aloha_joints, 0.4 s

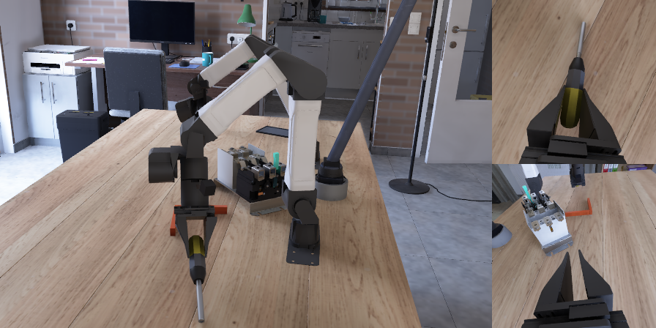R joints 4 29 98 72 27 62, 370 -110 891, -21 88 -43, 96 27 9, 17. L joints -16 0 130 49 119 -90, 265 485 815, -13 47 -87, 96 28 1, 30. Camera 65 1336 1302, 12 -94 -33, -99 -14 3
[-0.276, 0.005, 2.271, 0.860, 2.084, -1.562, 0.40, 0.065, 0.511, 1.714, 1.264, 0.469, 1.089, 0.23]

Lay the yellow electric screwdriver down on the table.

[-0.253, 0.058, 2.317, 0.778, 2.097, -1.537, 0.26, 0.065, 0.511, 1.714, 1.264, 0.469, 1.089, 0.23]
